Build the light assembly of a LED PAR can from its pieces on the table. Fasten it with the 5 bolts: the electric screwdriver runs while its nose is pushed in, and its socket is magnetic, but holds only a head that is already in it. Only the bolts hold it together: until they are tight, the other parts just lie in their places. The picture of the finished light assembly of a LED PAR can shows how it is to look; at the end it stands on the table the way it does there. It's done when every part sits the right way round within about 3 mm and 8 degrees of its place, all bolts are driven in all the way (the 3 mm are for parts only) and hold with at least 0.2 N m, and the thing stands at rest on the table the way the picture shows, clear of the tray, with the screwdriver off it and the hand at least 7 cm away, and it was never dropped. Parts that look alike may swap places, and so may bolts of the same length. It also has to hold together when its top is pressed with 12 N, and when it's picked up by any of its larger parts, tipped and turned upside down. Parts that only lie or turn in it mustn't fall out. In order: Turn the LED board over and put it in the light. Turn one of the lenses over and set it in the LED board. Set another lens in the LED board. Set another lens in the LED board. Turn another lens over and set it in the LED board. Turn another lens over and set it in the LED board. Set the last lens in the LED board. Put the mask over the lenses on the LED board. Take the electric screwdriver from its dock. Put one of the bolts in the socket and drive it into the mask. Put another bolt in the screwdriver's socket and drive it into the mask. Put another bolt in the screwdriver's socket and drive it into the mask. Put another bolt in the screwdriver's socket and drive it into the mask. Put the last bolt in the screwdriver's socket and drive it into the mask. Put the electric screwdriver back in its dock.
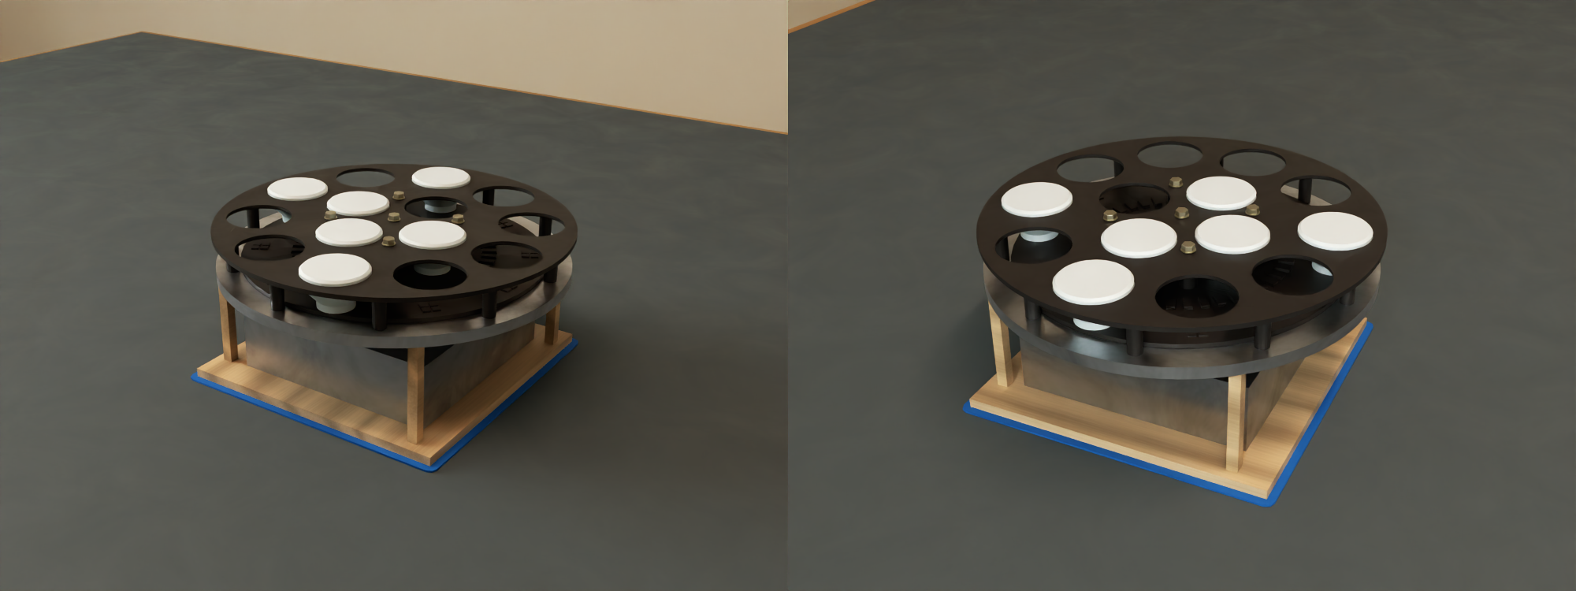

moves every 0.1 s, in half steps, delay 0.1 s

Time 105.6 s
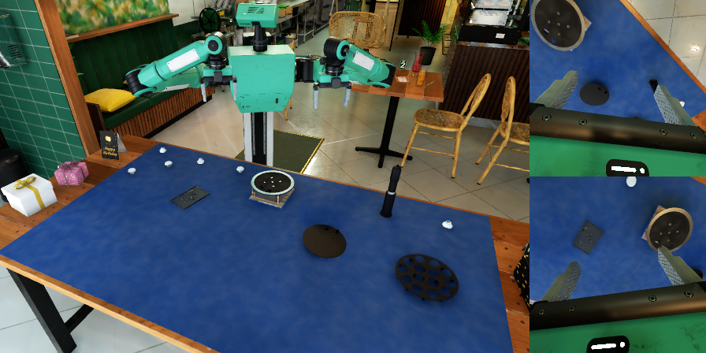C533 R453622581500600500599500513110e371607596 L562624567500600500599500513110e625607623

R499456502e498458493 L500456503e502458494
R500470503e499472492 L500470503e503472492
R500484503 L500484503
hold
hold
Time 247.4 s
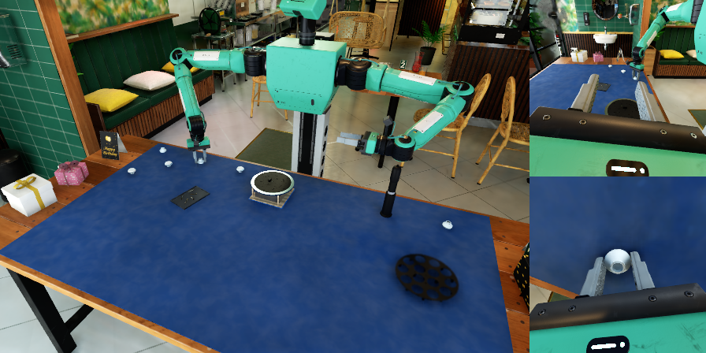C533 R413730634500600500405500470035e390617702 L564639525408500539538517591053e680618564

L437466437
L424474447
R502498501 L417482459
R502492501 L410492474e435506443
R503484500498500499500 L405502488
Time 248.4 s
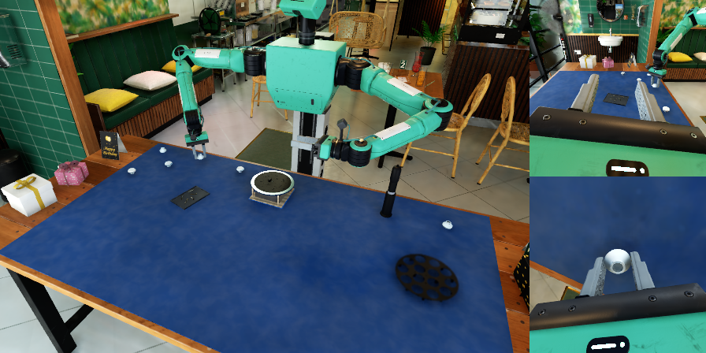C533 R415719630514599494404512475035e393614711 L519637512408500539539517591053e648625537

R522446456489512463500 L412532537
R523448452487512462500 L416536541e438526479
R527452450488512460500 L420538546
R528456448490512461500 L424538554
R530458447491512460500 L426542561
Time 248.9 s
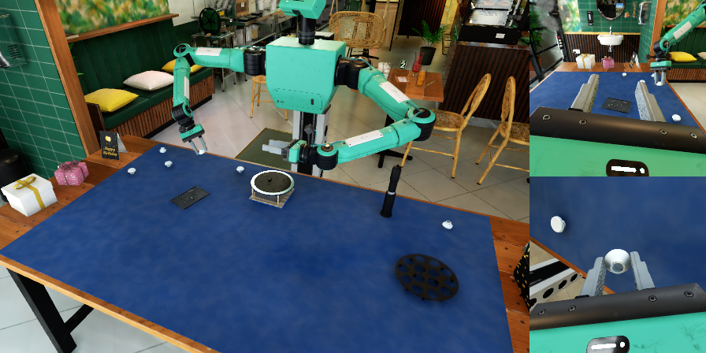C533 R421707620543589482410540482035e393613711 L498645521408500539538517591053e635631532

R532458447491510460500 L431542558e442536492
R535460446491510460500 L434546557
R538460446493510461500 L437546563
R538462446494510459500 L444546568
R541462446494508459500 L448542571e451542507
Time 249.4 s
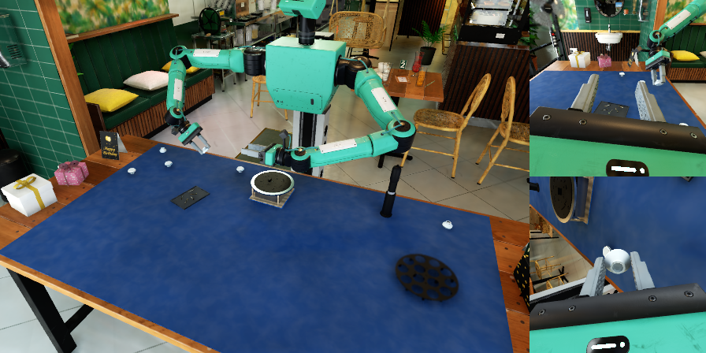C533 R430696604571564470431571486035e389615700 L476658539408500539538517591053e617644531

R544464445494508459500e488520447 L451542571
R545468447494506459500 L454544573
R546472449495506458500 L457548576
R547472453495506458500 L462548580
R549474457495504458500 L471548582
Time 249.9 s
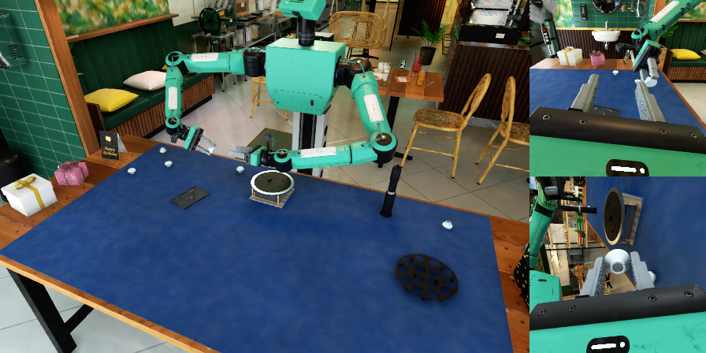C533 R441688589588532463461591486035e387620686 L463671558408500539538517591053e605658535

R550476460496504461500 L478544582
R546480465497502465500 L483540576
R537486476497502472500 L490532561
R527492486497502482500 L495520542
R515494494499500492500 L498508522
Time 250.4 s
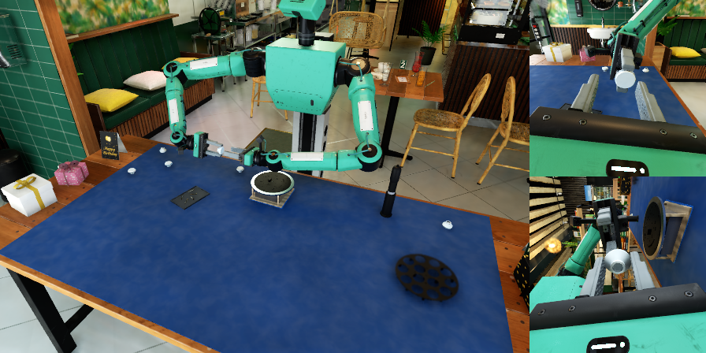C533 R452683580592502461491598484035e387628676 L457682576408500539538517591053e599670542

hold
R503498502
hold
hold
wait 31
L498498503499500502500
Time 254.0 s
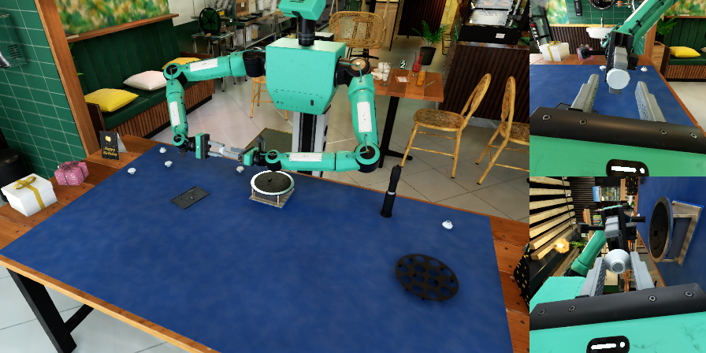C533 R453683580592500461493598484035e387628675 L457682578408500539538517591053e599670542

L492500507
L485502509499498502500
L481502511
L481502511
L485502509e480496502
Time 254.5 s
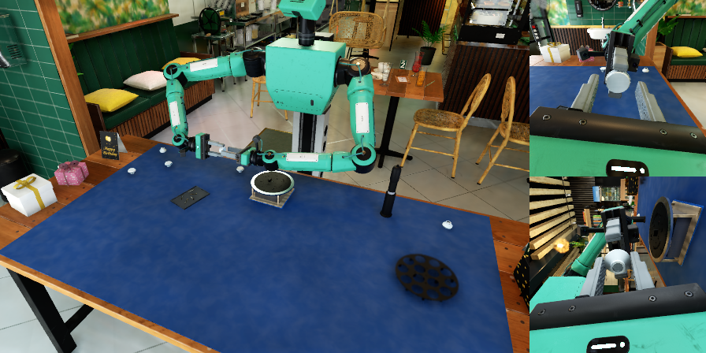C533 R453683580592500461493598484035e387628675 L453683580408499538537518591053e595672544

L492500507
L496496505
hold
hold
L503498500500500500460
L503498500500500500460
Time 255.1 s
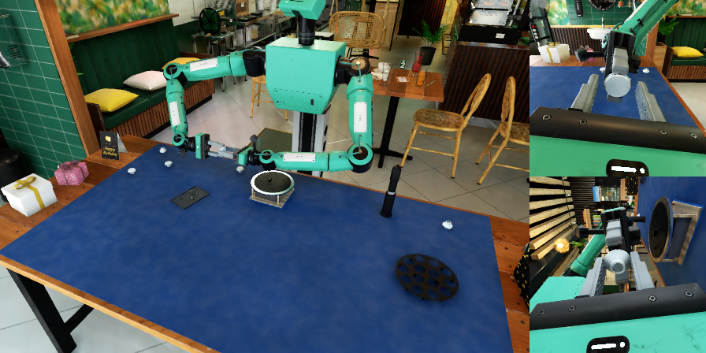C533 R453683580592500461493598484035e387628675 L451683581408500538537518591053e593671544

L503498500500500500460
L502498501500500500464
hold
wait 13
R503498500500500500518
hold
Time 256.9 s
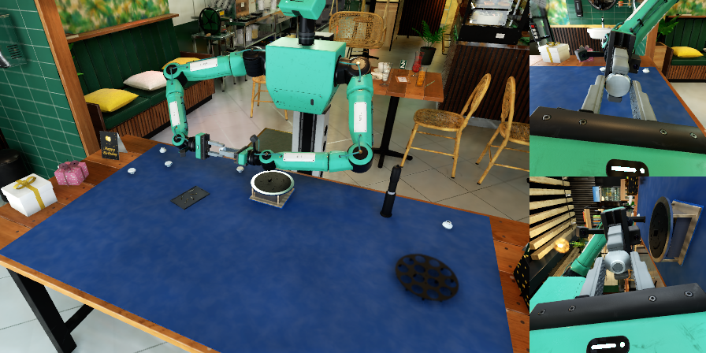C533 R453683580592500461493598484036e387628675 L451683581408500538537518591036e593671544

hold
hold
L504498501
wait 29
R500498503
R495498506 L510498497
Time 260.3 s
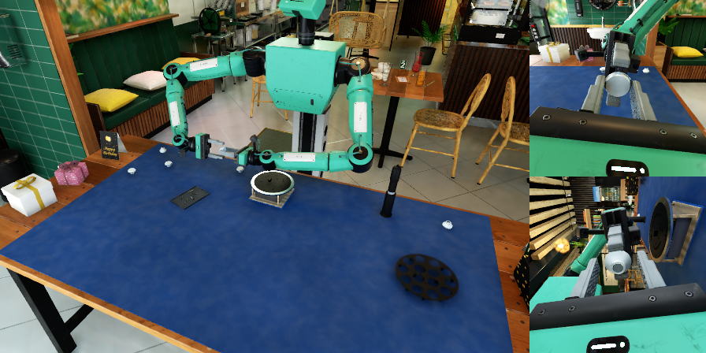C533 R453683580592500461493598484053e387628675 L451683581408500538537518591036e593671544

R485498509499500502500 L518498494497500498500
R476498514497500508500 L532500489492500491500
R471500518493500515503 L540502488485500483500
R473504522489498527500 L545504485479502478500
R480506525487496536495 L545504485474504472500
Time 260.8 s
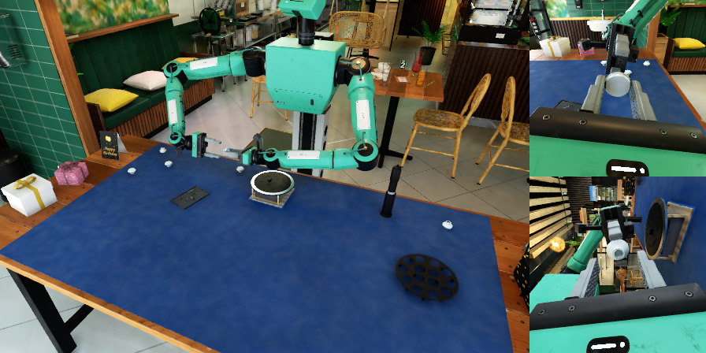C533 R447684583592506461486597480056e387625680 L458684578408510537539521590036e598658536

R486506527485496542500 L545506482474504469500
R491506531482494545500 L546506481472504468500
R497506533482490545500 L546506481472506468500
R501506534484488546500 L546506481473506466500
R504506534485486544500 L547508479473506466500
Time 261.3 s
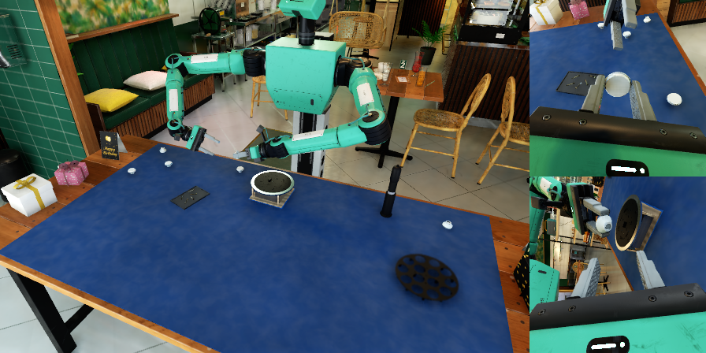C533 R443686591586535464453581465051e387619692 L469686573417544534549530582036e592616525

R507506533486484543500 L549508480473508466500
R507508533486482543500 L548510482473510466500
R508508532486480543500 L548510482475510464500
R508508532489480542500 L549512480476510466500
R508506529490480538500 L546510481478510467500
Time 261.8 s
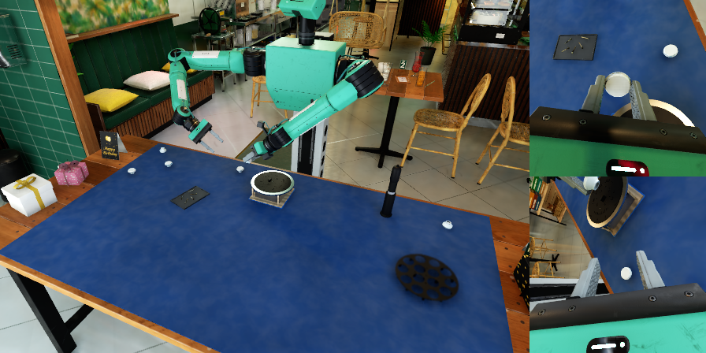C533 R444688599572562470433552446051e389615700 L482689567437573526564530571036e575578533

R505504522493484528500 L533508488485508478500
R504502514496490517500 L519506495491506485500
R505502509498494512500 L514506496495504491500
R507500508500494510500 L514504496495504491500
R505500509498492512500 L515502497495504491500e479486517
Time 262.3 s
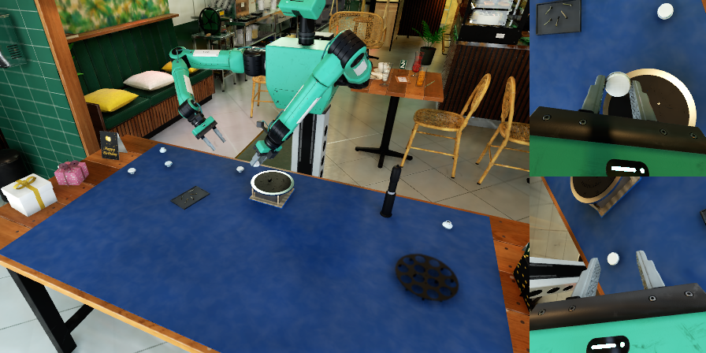C533 R445690603562574474431535437051e390615702 L488691564451585520572526564036e565566542

R505500509498492512500 L516504500495504491500e488494508
R505500509498494512500 L515504497493502489500e496500502
R508504516498488519500 L523510490488506483500e485496509
R510508526496478530500 L535520482483510473500e476496514
R509512530497472536500 L539528480481510467500e466502517
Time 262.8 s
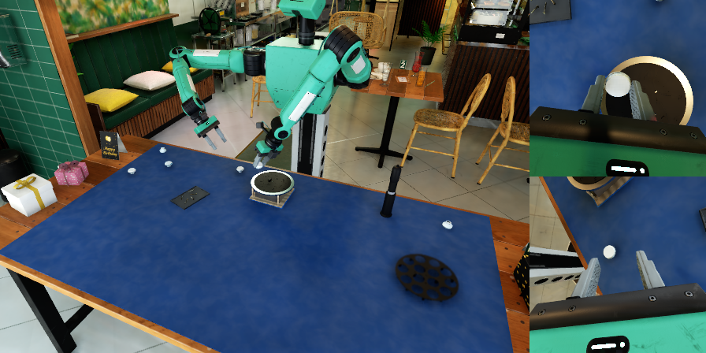C533 R446691607553582478433524430051e390614702 L493693562463592516579521558036e561564545

R508512532498470537500 L538534482480512464500e460512514
R509514530500468538500 L531536487482512465500e456520513
R510516529503468538500 L525534492485512468500
R510518526504468537500 L518526494487510474500e460524512
R506520525505466535500 L512520497491506483500
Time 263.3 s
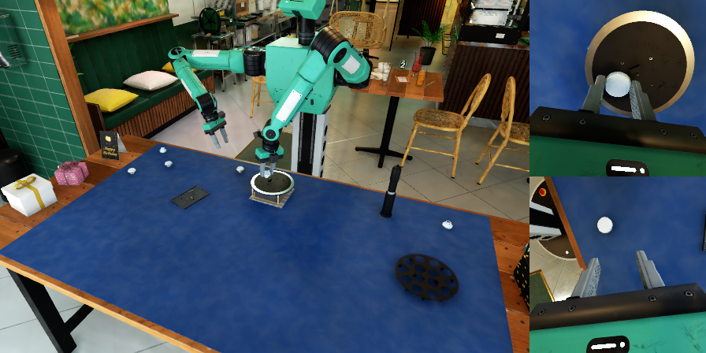C533 R448695614527596489451503413051e388615696 L501702558494600503588504547036e551568549

R505520522508466532500e487500439 L508510499496504492500
R505522519509470530500 L504502501
R501516511508476525500 L503498500500500500500
R504512508506484518500
R502506504503492510500
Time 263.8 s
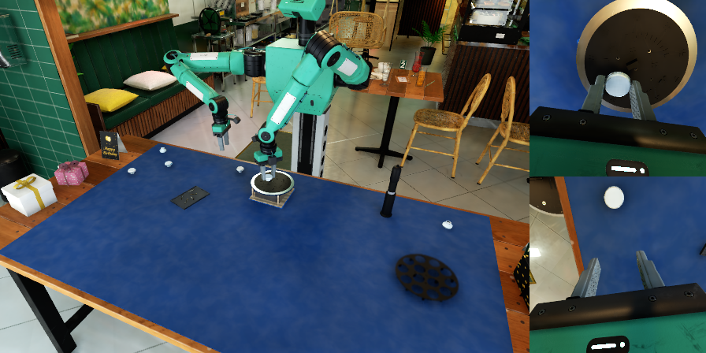C533 R448700618504600498474500403051e386615684 L502704558500600501589500545036e549569550

R503502502
hold
hold
hold
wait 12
R502498501500498500500
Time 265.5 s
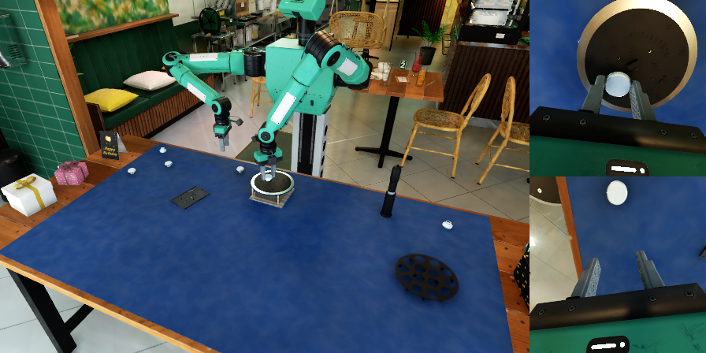C533 R448701619500600500478500403051e386616680 L502704558500600501589500545036e549569550

hold
R502498501500500500500
hold
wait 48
L502502501
L503506502e503514490
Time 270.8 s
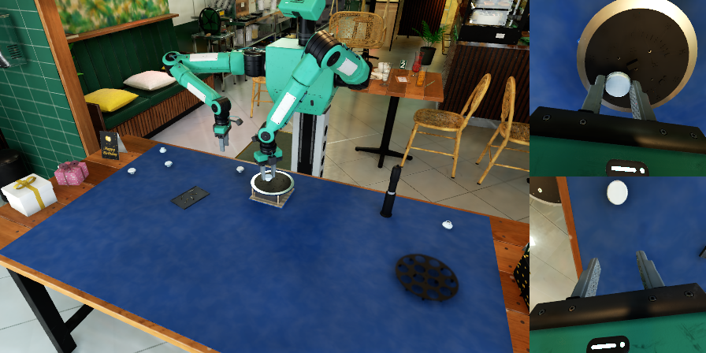C533 R448701619500600500478500402051e386616681 L502705558500600501589500545036e549569550

L504512501
L503518500499500502500e502526484
L502520501
L502518501e504526485
L503512502
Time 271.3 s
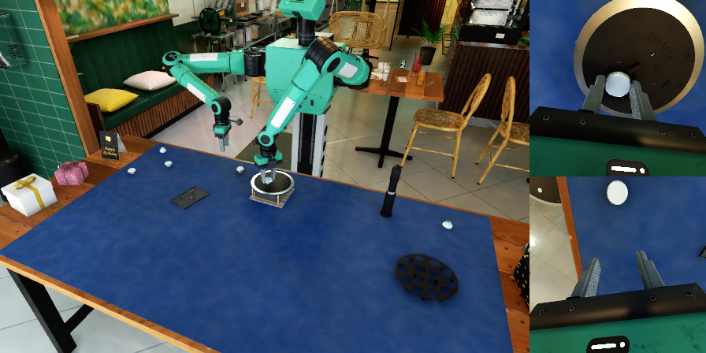C533 R448701619500600500478500402051e386616681 L502709558500600500589500545036e549575547

L503506502e511520483
hold
L503500500
hold
hold
hold
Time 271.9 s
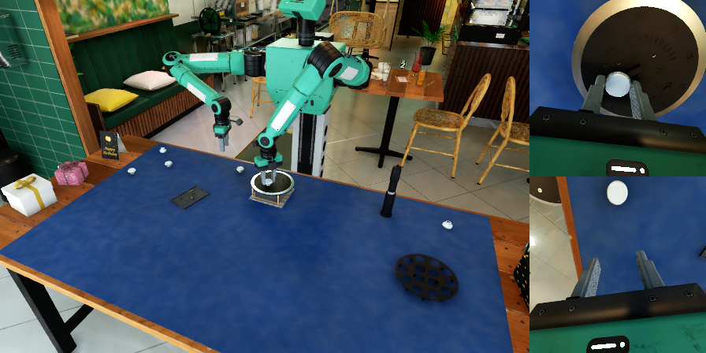C533 R448701619500600500478500402051e386616681 L502710558500600500589500545036e551577545

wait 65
L502498501502500501515
L502498501502500501506
hold
hold
hold
